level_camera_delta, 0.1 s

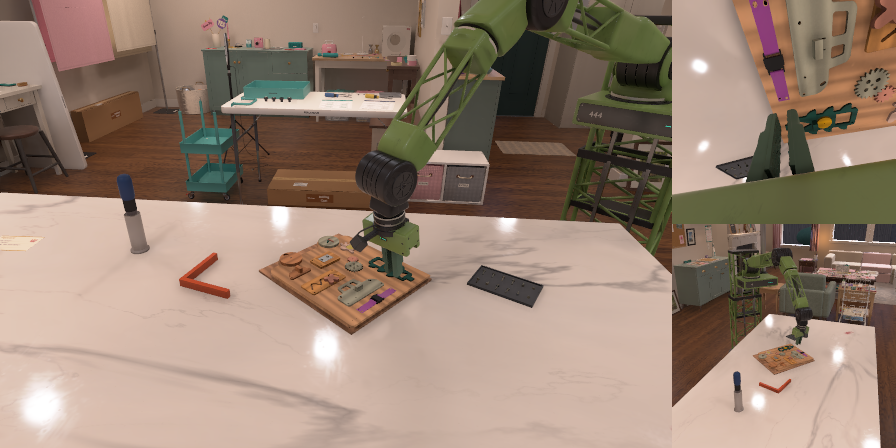R 129 533 802, 14 98 13, -72 1 69, 11. Base. Camera 593, 0 45 89, 100 0 0

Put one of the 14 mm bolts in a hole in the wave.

R554502500512496488500 B500500500
